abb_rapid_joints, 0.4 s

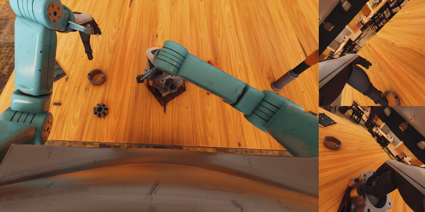R joints 48 10 -65 99 12 -79 49, 482 40 109, 5 2 -100, 94 35 6, 2, tips 15 34 123, 16 59 124, 7 43 72. L joints 33 21 -11 112 18 -97 17, 529 252 191, 0 1 -100, -100 0 0, 96, tips 15 12 123, 21 -106 124, 4 -106 125. Torso joints 322. Base. Head 3 66. Camera 122 3 593, 40 2 -92, 4 -100 0
T_ROB_R: MoveAbsJ [48.0,10.0,-65.1,98.6,12.3,-78.7,49.1], vmax, fine, tool0;
T_ROB_R: g_MoveTo 2.2;
T_ROB_R: Set_thumb [15.3,34.2,122.9];
T_ROB_R: Set_index [15.9,59.5,124.1];
T_ROB_R: Set_middle [6.7,43.2,72.3];
T_ROB_L: MoveAbsJ [33.4,20.8,-11.1,111.9,18.4,-97.2,17.1], vmax, fine, tool0;
T_ROB_L: g_MoveTo 96.0;
T_ROB_L: Set_thumb [15.2,12.0,123.1];
T_ROB_L: Set_index [21.2,-105.7,124.2];
T_ROB_L: Set_middle [4.1,-106.2,125.3];
Set_torso [321.8];
Set_base [0.0,0.0,0.0];
Set_head [2.5,66.4];

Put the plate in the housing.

T_ROB_R: MoveAbsJ [48.0,9.9,-65.1,98.4,12.4,-78.7,49.0], vmax, fine, tool0;
T_ROB_R: g_MoveTo 11.5;
T_ROB_R: Set_thumb [15.1,28.2,124.4];
T_ROB_R: Set_index [14.6,65.9,125.7];
T_ROB_R: Set_middle [6.6,43.2,74.6];
